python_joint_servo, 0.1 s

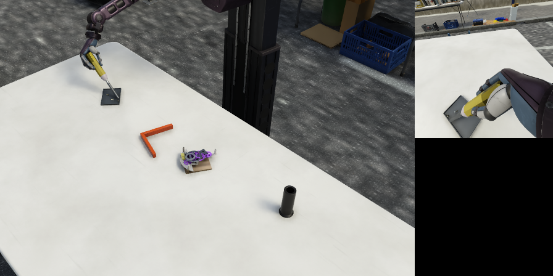R joints 28 48 -38 73 84 -44 26, 532 -250 122, -6 68 -73, 95 -19 -26, 21, tips 13 13 104, 20 45 106, 5 47 105, -8 36 47, -18 35 42. Torso joints 770. Base. Camera 1091 1340 1164, -44 -61 -66, -81 58 1
arm.servo_j([0.495, 0.840, -0.663, 1.274, 1.467, -0.764, 0.450])
arm.gripper.move(0.021)
arm.move_thumb(0.013, 0.013, 0.104)
arm.move_index(0.020, 0.045, 0.106)
arm.move_middle(0.005, 0.047, 0.105)
arm.move_ring(-0.008, 0.036, 0.047)
arm.move_little(-0.018, 0.035, 0.042)
torso.move(0.770)
base.move(0.000, 0.000, 0.000)

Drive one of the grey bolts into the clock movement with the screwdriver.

arm.servo_j([0.457, 0.848, -0.646, 1.247, 1.483, -0.748, 0.564])
arm.gripper.move(0.006)
arm.move_thumb(0.013, 0.025, 0.102)
arm.move_index(0.018, 0.041, 0.103)
arm.move_middle(0.005, 0.039, 0.101)
arm.move_little(-0.018, 0.034, 0.043)
